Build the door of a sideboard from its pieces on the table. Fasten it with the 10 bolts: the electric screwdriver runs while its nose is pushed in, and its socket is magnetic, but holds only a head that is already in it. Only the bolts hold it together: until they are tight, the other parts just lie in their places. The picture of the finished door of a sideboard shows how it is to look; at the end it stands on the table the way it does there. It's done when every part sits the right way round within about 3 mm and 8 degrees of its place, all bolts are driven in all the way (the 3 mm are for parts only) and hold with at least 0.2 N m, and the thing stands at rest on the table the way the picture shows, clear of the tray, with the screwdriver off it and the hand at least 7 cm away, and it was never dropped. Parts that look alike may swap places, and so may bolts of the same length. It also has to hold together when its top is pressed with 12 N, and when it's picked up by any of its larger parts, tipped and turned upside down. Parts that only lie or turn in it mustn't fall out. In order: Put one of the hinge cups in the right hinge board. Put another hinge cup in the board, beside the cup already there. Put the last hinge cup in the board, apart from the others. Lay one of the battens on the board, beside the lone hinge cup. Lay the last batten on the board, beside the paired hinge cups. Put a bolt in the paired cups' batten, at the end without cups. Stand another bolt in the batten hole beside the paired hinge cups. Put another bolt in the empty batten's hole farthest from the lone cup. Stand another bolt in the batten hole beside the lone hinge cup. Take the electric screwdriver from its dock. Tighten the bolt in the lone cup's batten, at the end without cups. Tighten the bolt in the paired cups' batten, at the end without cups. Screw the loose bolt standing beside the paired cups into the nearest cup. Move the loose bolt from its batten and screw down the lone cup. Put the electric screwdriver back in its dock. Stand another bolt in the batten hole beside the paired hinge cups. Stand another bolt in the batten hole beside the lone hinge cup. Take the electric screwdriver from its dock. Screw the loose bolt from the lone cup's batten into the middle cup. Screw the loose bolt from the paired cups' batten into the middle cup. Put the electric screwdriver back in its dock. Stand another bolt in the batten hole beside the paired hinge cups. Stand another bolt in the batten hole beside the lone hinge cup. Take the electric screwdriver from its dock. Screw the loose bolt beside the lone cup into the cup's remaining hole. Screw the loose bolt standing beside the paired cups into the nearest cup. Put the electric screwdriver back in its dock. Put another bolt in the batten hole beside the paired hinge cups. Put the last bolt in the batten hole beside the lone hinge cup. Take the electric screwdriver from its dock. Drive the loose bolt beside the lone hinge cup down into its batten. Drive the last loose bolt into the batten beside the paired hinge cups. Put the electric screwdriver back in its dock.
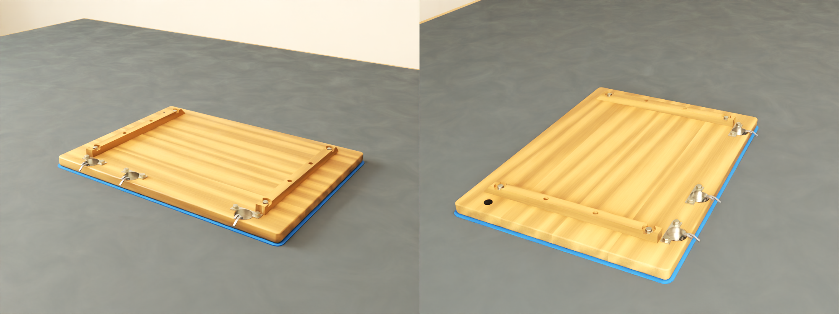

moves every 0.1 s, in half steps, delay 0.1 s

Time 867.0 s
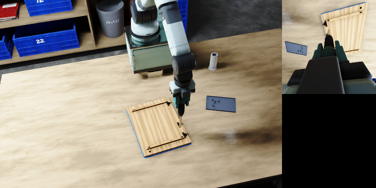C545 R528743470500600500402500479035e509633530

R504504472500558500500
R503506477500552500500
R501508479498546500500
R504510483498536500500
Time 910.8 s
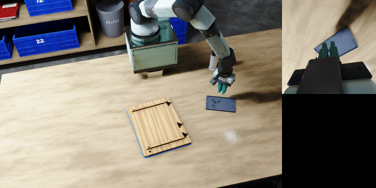C545 R587782524504600506579500439011e537656525

R500516498500500498500
R500508500
hold
hold
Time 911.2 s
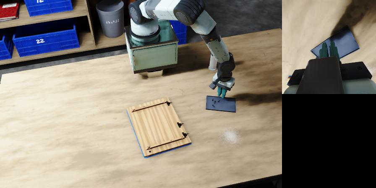C545 R586786523505600506580500440011e539659524

hold
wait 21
R497502495499500502500
R493504489495500503500
R491514486493500506500
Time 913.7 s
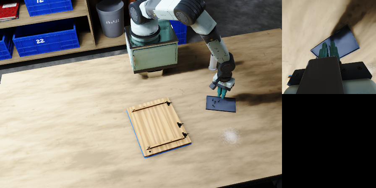C545 R586786522504600505580500440011e539659524

R488522484493500506500
R491524488495500505500
R495520495
R498514499498500500500
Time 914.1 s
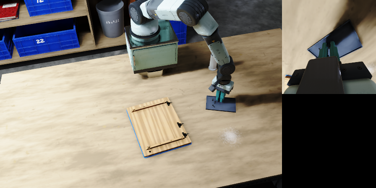C545 R584790520500600501580500440011e542661526

R500508498
hold
hold
R500500500500500500489
hold
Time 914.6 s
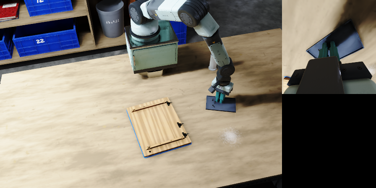C545 R584792519500600500580500440011e543663526

hold
hold
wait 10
R502496500
R503494497
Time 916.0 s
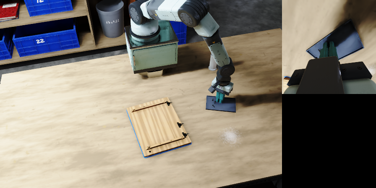C545 R584792519500600500580500440006e543663526

R506496492
R510500489
R509504494
R504506499
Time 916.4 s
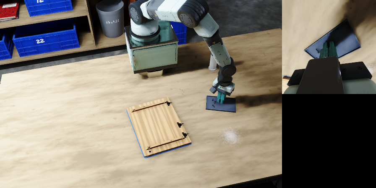C545 R585791518500600500580500440006e543663525

hold
R500500500500500500514
R500500500500500500504
hold
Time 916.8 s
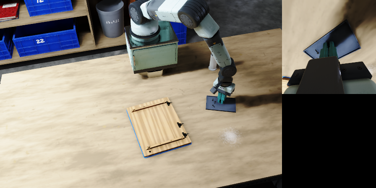C545 R586792518500600500580500440006e543664525

hold
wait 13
R500498498
R500496498502500500500
R497496495503498497500
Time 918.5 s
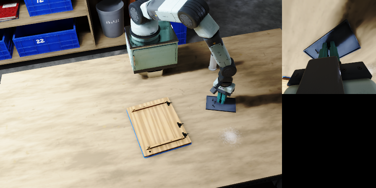C545 R586792518500600500580500440010e543664525

R494498491503496497500
R491500488503496497500
R491500488505498497500
R491502490505498497500
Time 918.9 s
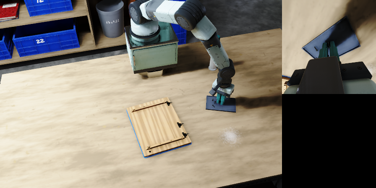C545 R584791516502600503581500442010e540664522

R491502490503498497500
R494504493503498497500
R497504497
R498504500
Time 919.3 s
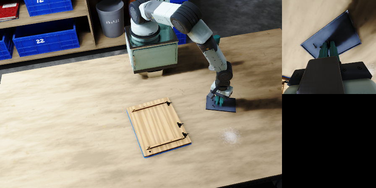C545 R583792514504600506582500443010e535666519

hold
R500502500500500500490
hold
hold
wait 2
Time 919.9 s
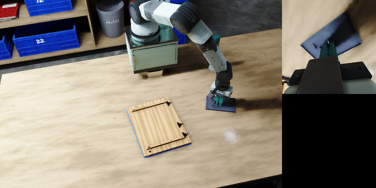C545 R583792514504600506582500443006e535666519

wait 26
R500500500
R498490500
R495476497
R489462490500502500500
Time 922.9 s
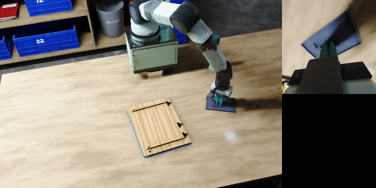C545 R583790514504600506582500443006e535665519

R480456478500504502500
R464454459496510509500
R446458443490516517500
R436466437482518529500
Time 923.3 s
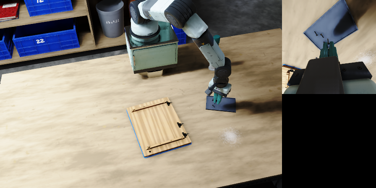C545 R575780506499600502578503437006e529657520

R431472434474520537500
R431474434469520542500e548488536
R433478435467518545500
R435484435463516546500
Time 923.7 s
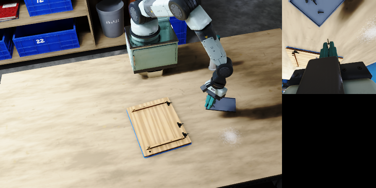C545 R562775494474596487568509427006e534653525

R437488435462516546500
R437492435459514545500
R437496435459512545500
R437500433458510547500
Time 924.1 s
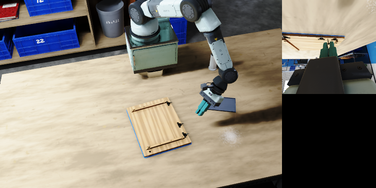C545 R549773480443576468556507417006e546659530

R440502436459506545500
R445510439463504542500
R450518444468502538500
R456524453475500533500
